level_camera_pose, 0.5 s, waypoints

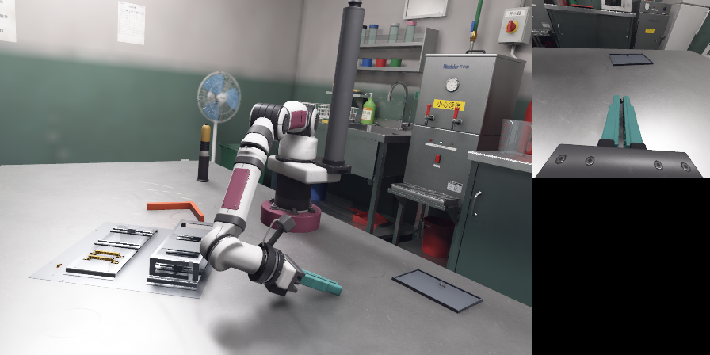R 164 363 713, 87 37 32, 34 0 -94, 5. Camera 376, 2 22 98, 100 -10 0
R541591428587537532534500406005

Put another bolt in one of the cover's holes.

R541588428587537532534500406000
